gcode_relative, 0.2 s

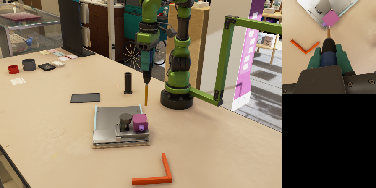R 343 135 317, 1 0 -100, -91 -42 -1, 32. Camera 991 820 658, -60 -67 -44, -75 66 2

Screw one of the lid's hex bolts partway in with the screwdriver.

G91 G1 X-2.7 Y3.0 Z-18.6 A-0.4 B0.3 C3.4 S21.5
